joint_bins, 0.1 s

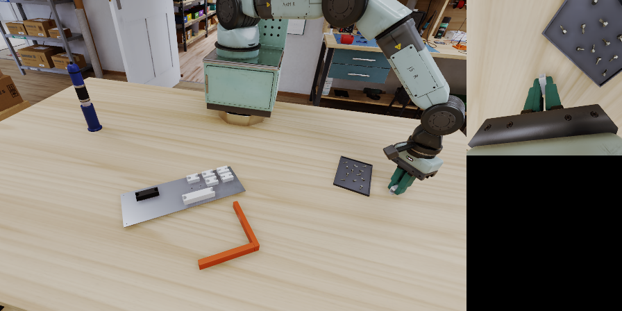R joints -55 75 9 59 -12 47 -61, 322 504 779, 0 0 -100, -81 -59 0, 11. Camera 897 161 1247, -77 -16 -61, -23 97 3

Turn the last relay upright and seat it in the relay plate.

128 124 128 132 128 128 129 0
